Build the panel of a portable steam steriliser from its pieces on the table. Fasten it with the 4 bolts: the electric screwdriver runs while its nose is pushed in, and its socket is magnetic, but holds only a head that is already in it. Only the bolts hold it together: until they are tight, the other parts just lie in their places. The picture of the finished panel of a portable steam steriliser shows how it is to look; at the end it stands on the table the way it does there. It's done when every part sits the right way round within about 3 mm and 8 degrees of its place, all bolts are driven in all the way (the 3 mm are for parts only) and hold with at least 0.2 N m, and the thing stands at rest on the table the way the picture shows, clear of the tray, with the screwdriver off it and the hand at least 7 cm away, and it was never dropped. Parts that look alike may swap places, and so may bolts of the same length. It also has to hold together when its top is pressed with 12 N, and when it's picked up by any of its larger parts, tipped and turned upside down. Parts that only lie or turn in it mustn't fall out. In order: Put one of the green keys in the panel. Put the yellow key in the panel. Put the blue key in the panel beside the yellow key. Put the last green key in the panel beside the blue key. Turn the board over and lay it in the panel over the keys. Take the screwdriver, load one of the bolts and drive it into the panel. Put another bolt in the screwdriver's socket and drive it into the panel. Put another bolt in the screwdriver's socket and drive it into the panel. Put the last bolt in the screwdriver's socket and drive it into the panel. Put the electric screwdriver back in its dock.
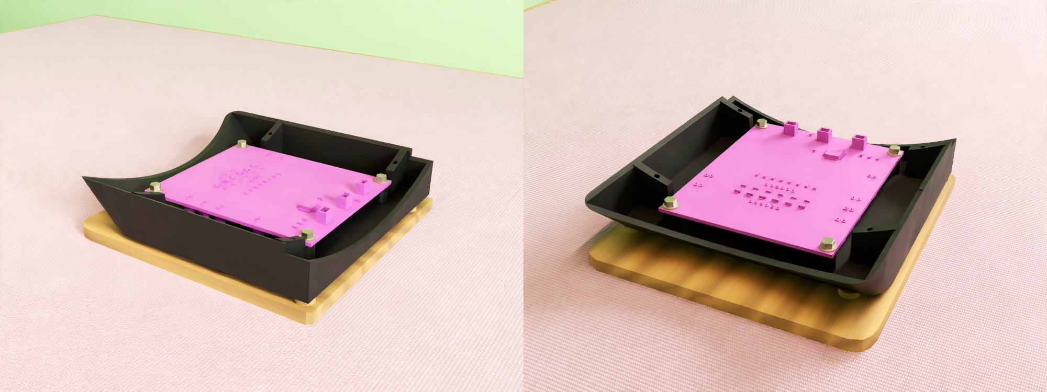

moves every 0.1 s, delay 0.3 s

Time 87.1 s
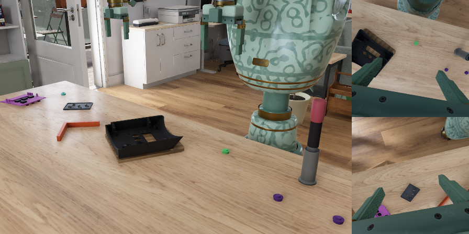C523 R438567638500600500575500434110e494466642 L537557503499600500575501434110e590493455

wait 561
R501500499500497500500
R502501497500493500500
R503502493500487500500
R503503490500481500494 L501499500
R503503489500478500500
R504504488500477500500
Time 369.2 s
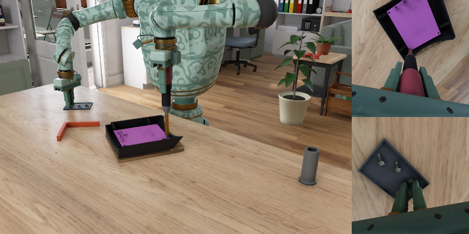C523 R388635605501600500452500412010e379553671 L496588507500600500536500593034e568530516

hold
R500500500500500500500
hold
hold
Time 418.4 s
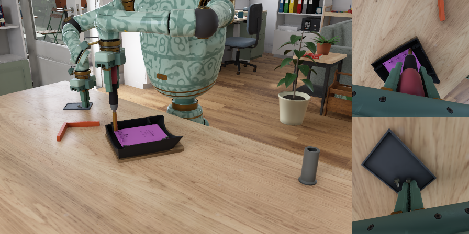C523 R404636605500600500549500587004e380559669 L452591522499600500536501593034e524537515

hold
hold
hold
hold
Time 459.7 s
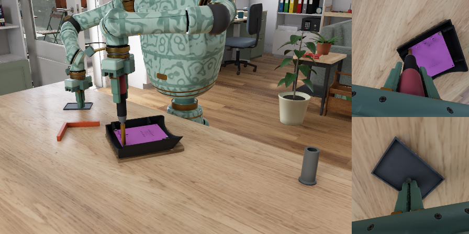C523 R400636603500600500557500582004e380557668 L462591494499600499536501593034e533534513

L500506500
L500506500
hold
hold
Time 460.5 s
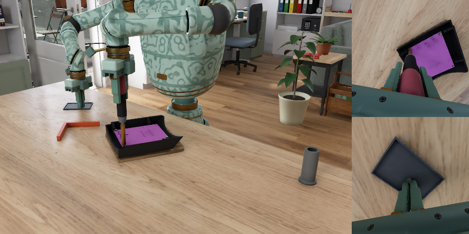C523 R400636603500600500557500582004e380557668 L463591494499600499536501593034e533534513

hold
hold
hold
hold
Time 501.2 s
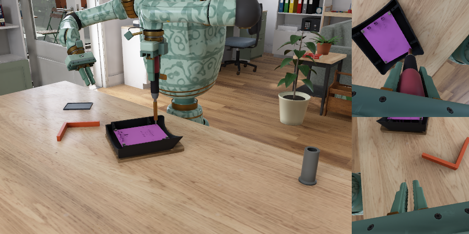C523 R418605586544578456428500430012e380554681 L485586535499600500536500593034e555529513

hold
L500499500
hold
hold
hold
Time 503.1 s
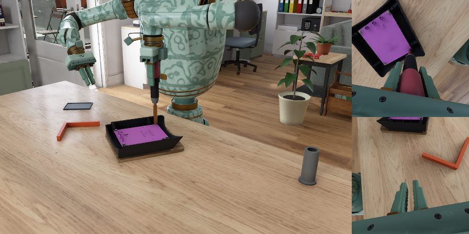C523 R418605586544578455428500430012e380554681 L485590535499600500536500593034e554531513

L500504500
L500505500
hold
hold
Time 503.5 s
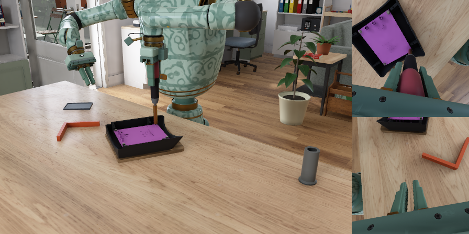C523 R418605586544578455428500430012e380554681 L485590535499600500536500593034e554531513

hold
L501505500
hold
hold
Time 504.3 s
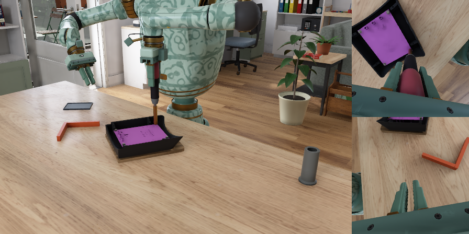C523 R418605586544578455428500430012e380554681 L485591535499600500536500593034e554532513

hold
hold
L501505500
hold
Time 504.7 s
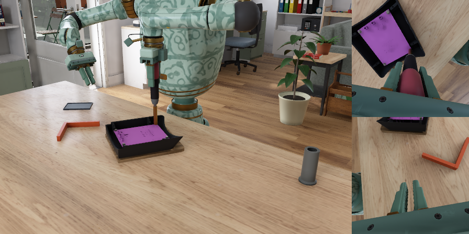C523 R418605586544578455428500430012e380554681 L485591535499600500536500593034e554532513

hold
hold
hold
hold
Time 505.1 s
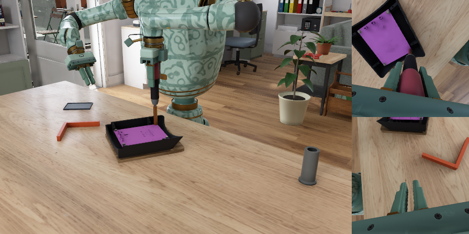C523 R418605586544578455428500430012e380554681 L485591535499600500536501593034e554532513

hold
hold
Le500515500
hold
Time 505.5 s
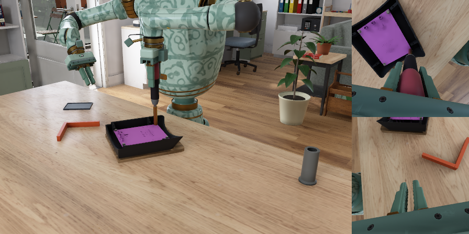C523 R418605586544578455428500430012e380554681 L485591535499600500536500593034e554532513

hold
hold
hold
hold
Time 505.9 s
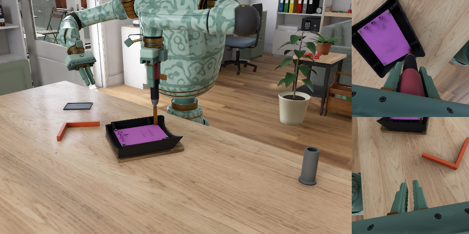C523 R418605586544578455428500430012e379554681 L485591535499600500536500593034e554535513

hold
hold
hold
hold
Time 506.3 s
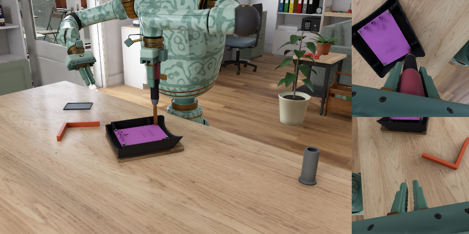C523 R418605586544578455428500430012e379554681 L485591535499600500536500593034e554535513

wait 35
L500502500
L500498500
L502491499
L506483495
L513478490
L522481484
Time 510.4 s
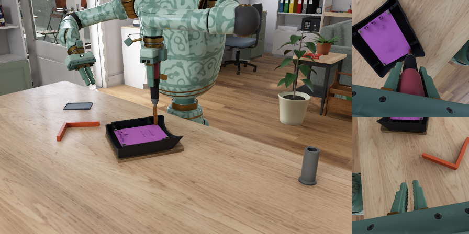C523 R418605586544578455428500430012e379554681 L485591535499600500536500593034e554535513

L530486477
L535491473
L538492472
L539491472
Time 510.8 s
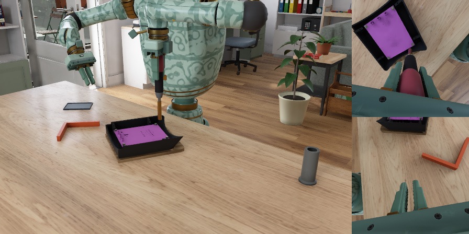C523 R418605586544578455428500430012e379554681 L490583531499600500536501593034e562531514

L540491471
L540492470
L540492470
L539493470
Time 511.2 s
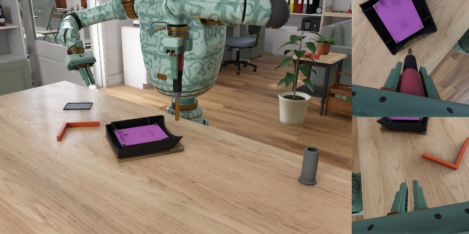C523 R418605586544578455428500430012e379554681 L507580519499600500536500593034e580530520

L539494470
L540494472
L539494472
L539494471
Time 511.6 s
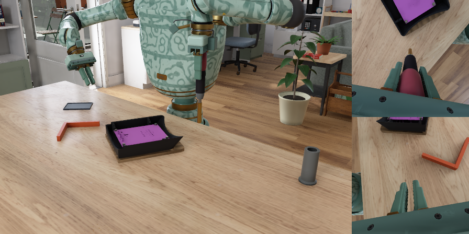C523 R418605586544578455428500430012e379554681 L524577506499600500536500593034e593531528

L539494470
L539493471
L539492470
L539492469
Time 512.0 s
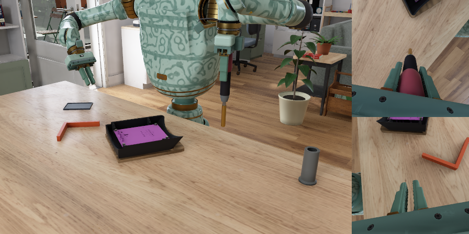C523 R418605586544578455428500430012e379554681 L542575493499600500536500593034e600533535

L538493469
L539493470
L539493472
L538492473
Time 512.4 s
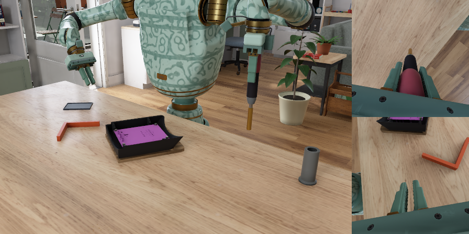C523 R418605586544578455428500430012e379554681 L559572481499600500536500593034e602533536

L538491472
L537492471
L535494473
L527498480499500499500
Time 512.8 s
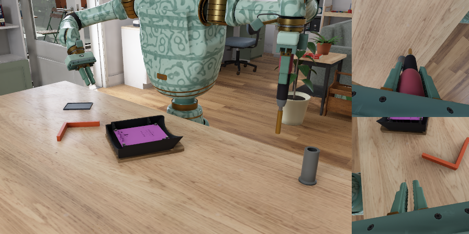C523 R418605586544578455428500430012e379554681 L577569468499600500536500593034e600532534

L519500487e486492491
L510502493
L503502497
hold
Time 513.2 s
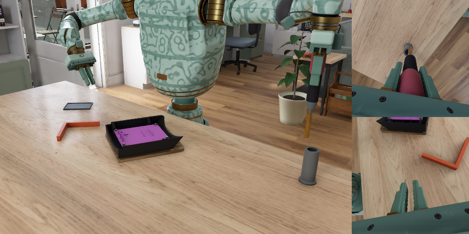C523 R418605586544578455428500430012e379554681 L592567458498600500536500593034e591530527

hold
hold
hold
hold
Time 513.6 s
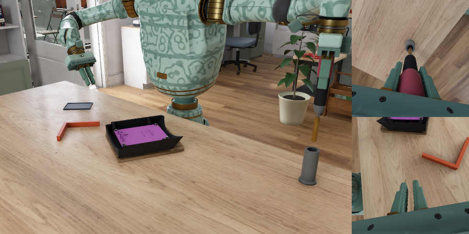C523 R418605586544578456428500430012e380553681 L594569456499600500536500593034e589528526

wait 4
L500500501
L501503501
L501508501
L500513502
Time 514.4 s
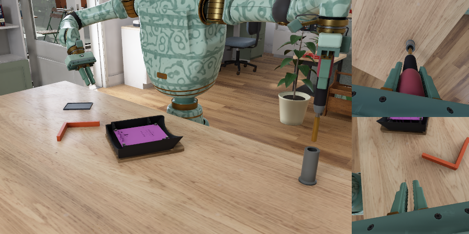C523 R418605586544578456428500430012e380553681 L594569455499600500536500593034e589528526

L500519502
L500524502
L500526502
L500526502
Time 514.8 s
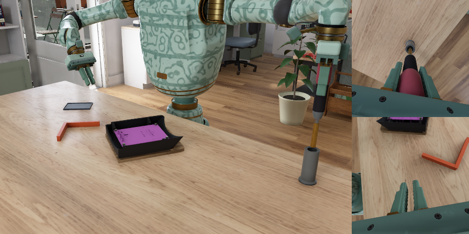C523 R418605586544578456428500430012e380553681 L594574456499600500536500593034e590530526

L501525501
L502525501
L501521501
L499516501
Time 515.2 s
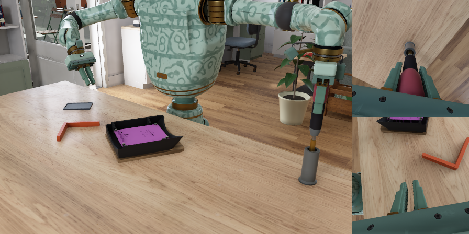C523 R418605586544578456428500430012e380553681 L594587456499600500536500593034e592533528

L499511500
L500507500
L500503501
L500501501
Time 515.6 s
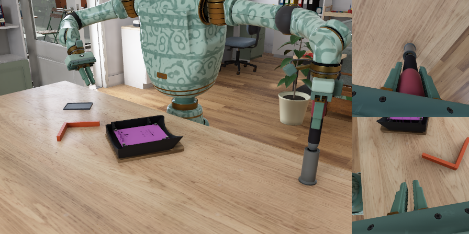C523 R418605586544578456428500430012e380553681 L594596456499600500536500593034e592536528

hold
hold
hold
hold
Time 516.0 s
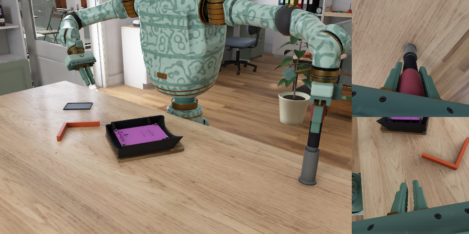C523 R418605586544578456428500430012e380553681 L594598456499600499536501593034e592536528

hold
L500500501500500500518
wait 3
L500498501
L500493501
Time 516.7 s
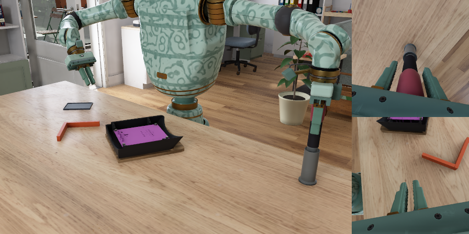C523 R418605586544578455428500430012e380553681 L594598456499600499536501593052e592536528

L500485500
L500473500
L500462501
L500457501
L501458501
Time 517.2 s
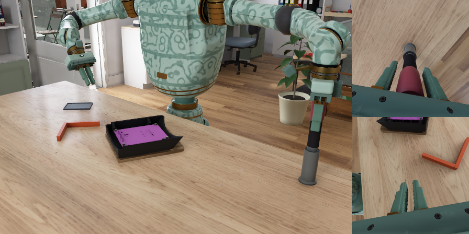C523 R418605586544578455428500430012e380553681 L594595456499600499536501593052e593536528

L500466500
L500478500
L500489500
hold
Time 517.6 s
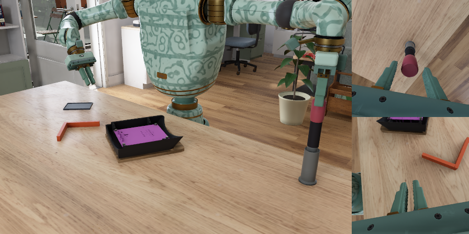C523 R418605586544578455428500430012e380553681 L594577456499600499536501593052e592532528

hold
hold
hold
hold
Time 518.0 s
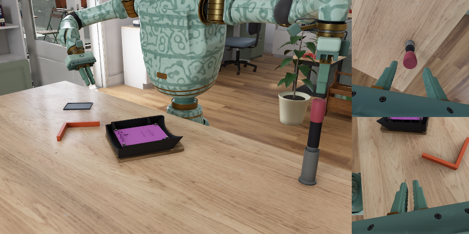C523 R418605586544578455428500430012e380553681 L594571456499600499536501593052e591530527

hold
hold
hold
hold
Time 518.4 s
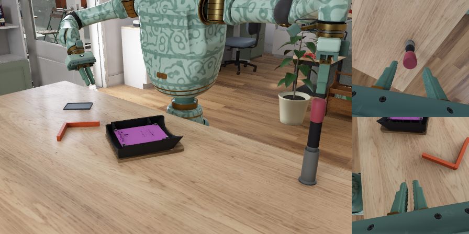C523 R418605586544578455428500430012e380553681 L594571456499600500536501593052e591530527

hold
hold
hold
hold
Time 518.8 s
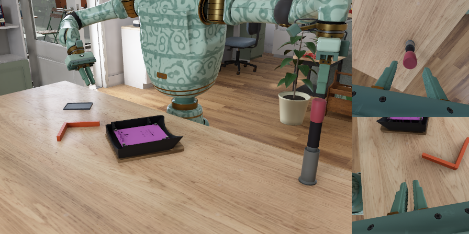C523 R418605586544578455428500430012e380553681 L594571456499600500536501593052e591530527

done
